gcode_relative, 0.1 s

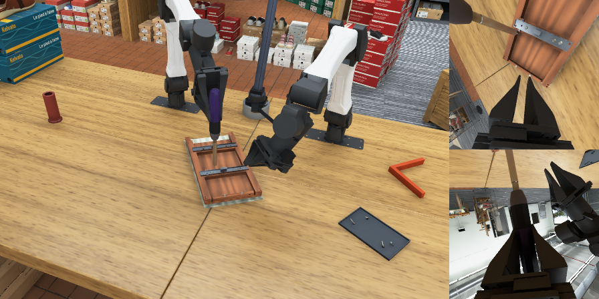R 434 -2 223, 72 55 -41, -60 80 1, 27. L 440 100 112, 27 -47 -84, -62 59 -53, 14. Camera 1211 289 725, -77 -26 -59, -34 94 3

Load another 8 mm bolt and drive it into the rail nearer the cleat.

T1 G91 G1 X0.1 Y-2.9 Z-7.7 A-0.4 B0.2 C-0.1 S16.8
T2 G91 G1 X8.2 Y-15.0 Z-7.1 A2.3 B-4.2 C-3.6 S14.1
